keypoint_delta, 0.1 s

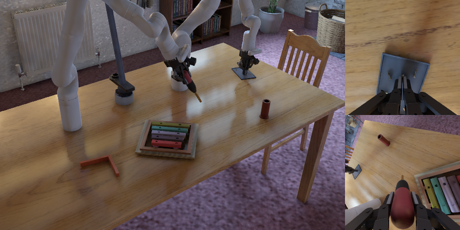R 74 850 1603, 44 87 23, -37 41 -83, 35. L 453 1098 2153, 0 100 0, -87 0 -50, 2. Camera 1126, 1 55 84, 100 -2 0

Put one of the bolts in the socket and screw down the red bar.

R500499500487514471513486529 L500490500504501502496501498
